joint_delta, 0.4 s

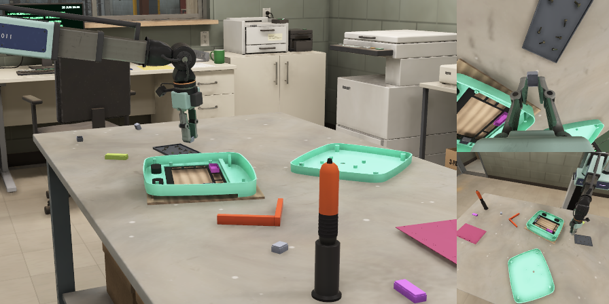R joints 9 81 97 97 5 -76 47, 709 -91 78, 10 9 -99, 84 53 13, 19. Torso joints 675. Base. Camera 70 -1856 473, 38 89 -23, 92 -40 -1

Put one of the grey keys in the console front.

R594499481481524501106497
